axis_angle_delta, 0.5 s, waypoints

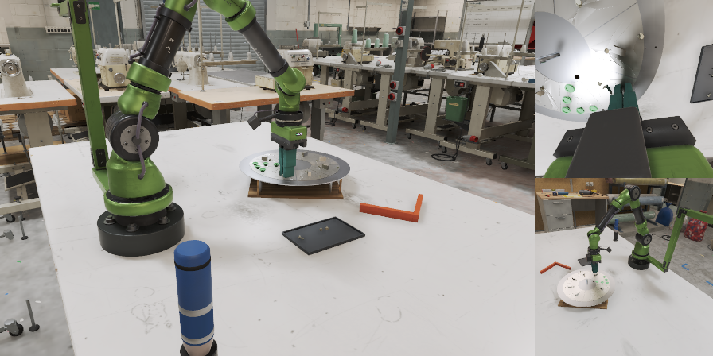R 372 10 70, 0 0 -100, -7 -100 0, 6. Camera -172 -743 401, 51 79 -35, 84 -54 1

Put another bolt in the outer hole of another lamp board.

position: -0.1 0.0 -0.4; gripper: 0.0
